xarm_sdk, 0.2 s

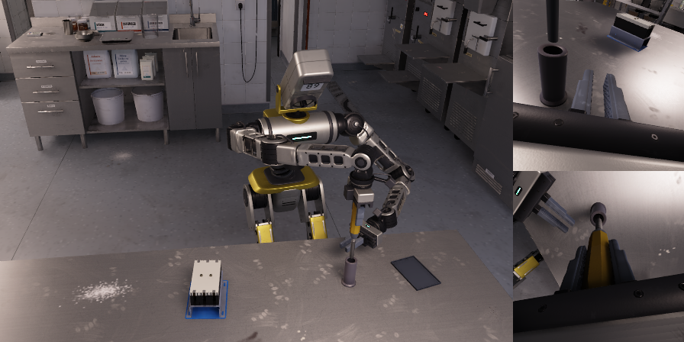R 536 29 1018, 0 1 -100, 99 -16 0, 28. L 458 44 848, 36 -92 -15, -93 -36 0, 15. Base. Camera 1625 -582 1864, -84 23 -49, 26 97 0
right.set_servo_cartesian([536.4, 29.4, 1018.4, 179.8, -0.4, 81.1])
right.set_gripper_position(215)
left.set_servo_cartesian([457.8, 44.4, 848.3, 179.0, -81.7, -67.6])
left.set_gripper_position(119)
base.move(0.0, 0.0, 0.0)

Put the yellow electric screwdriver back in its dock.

right.set_servo_cartesian([536.4, 29.9, 989.7, 179.8, -0.4, 81.1])
right.set_gripper_position(0)
